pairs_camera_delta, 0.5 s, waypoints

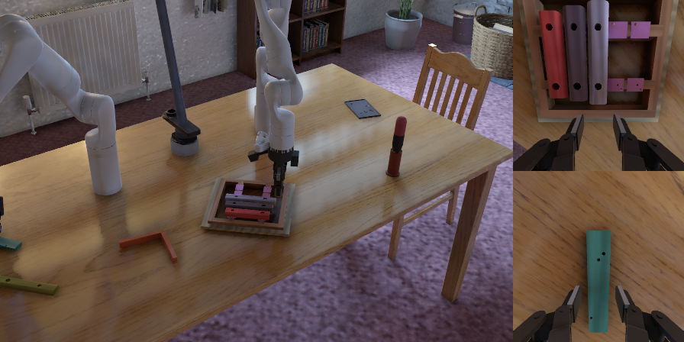R -753 171 1692, -1 83 55, 28 -53 80, 49. L 69 44 1812, -2 84 55, 13 -54 83, 42. Camera 1126, 2 -83 -55

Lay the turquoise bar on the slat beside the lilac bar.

R: position x=+1 y=+11 z=+7 rotation rx=-0.1 ry=+0.0 rz=+0.0 | L: position x=+0 y=+0 z=+0
